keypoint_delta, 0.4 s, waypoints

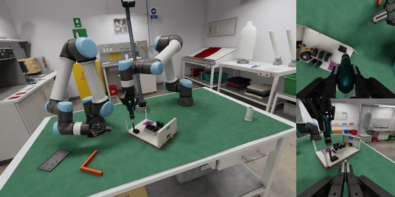R -289 485 730, 97 19 12, 12 0 -99, 2. L -146 396 831, 0 100 -1, -96 0 28, 30. Camera 1360, -3 38 92, 100 8 0

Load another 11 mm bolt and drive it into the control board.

R500500500501499496500499505 L500475500509500497491500503
